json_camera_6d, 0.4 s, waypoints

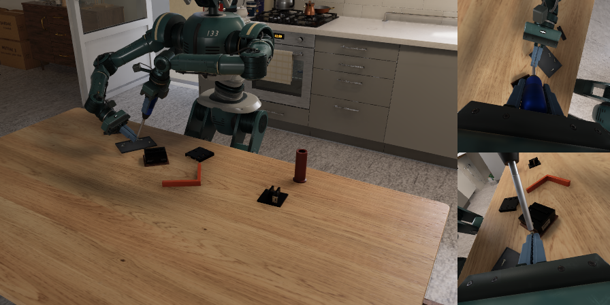R -366 -56 1727, 77 64 -6, -45 47 -76, 2. L -292 -165 1619, -39 67 63, 44 -47 77, 35. Base. Camera 1551, 0 -89 -45
{"right": {"position": [-0.366, -0.056, 1.727], "rotation": [0.461, -0.611, -0.644, -0.449, 0.465, -0.763], "gripper": 0.002}, "left": {"position": [-0.292, -0.165, 1.619], "rotation": [-0.813, -0.571, 0.110, 0.435, -0.473, 0.766], "gripper": 0.035}, "base": [0.000, 0.000, 0.000]}

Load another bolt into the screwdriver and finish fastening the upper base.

{"right": {"position": [-0.365, -0.057, 1.727], "rotation": [0.461, -0.611, -0.643, -0.449, 0.465, -0.763], "gripper": 0.000}, "left": {"position": [-0.295, -0.161, 1.623], "rotation": [-0.780, -0.604, 0.163, 0.490, -0.428, 0.759], "gripper": 0.000}, "base": [0.000, 0.000, 0.000]}
